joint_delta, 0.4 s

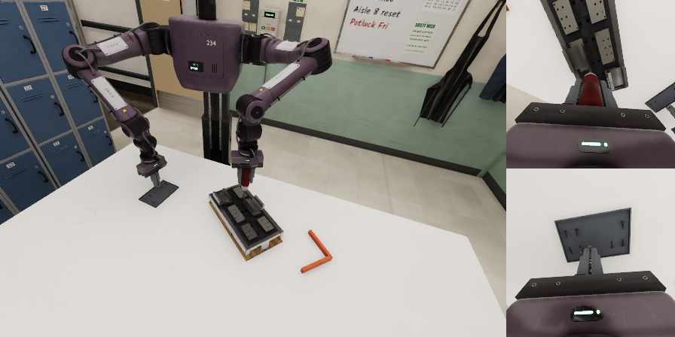R joints 79 38 -123 99 -47 -14 -98, 406 -162 44, 4 7 -100, 91 -41 1, 2. L joints 104 43 -127 101 -62 4 -20, 474 233 187, 1 0 -100, 24 -97 0, 33. Torso joints 819. Base. Camera 1137 272 753, -79 -2 -61, -9 99 9

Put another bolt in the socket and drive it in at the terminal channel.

R430603519550803504355499 L533511515518464520505490 B500500500
